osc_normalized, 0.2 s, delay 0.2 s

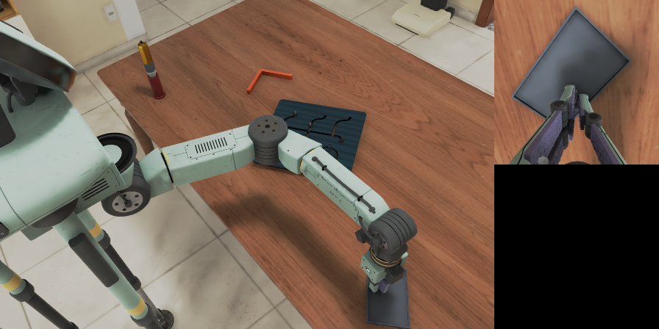R 599 -468 29, 0 0 -100, -99 12 0, 4. Base. Camera 178 -699 1014, 31 57 -76, 80 -58 -11

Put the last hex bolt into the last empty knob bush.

[0.000, 0.000, -0.007, 0.000, 0.000, 0.000, 0.88, 0.000, 0.000, 0.000]
